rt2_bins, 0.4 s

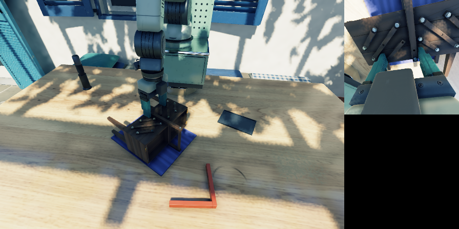R 367 -59 129, 0 0 -100, 87 -49 0, 73. Camera 816 61 502, -74 -9 -66, -14 99 1

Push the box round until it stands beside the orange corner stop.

0 128 128 132 128 128 128 57
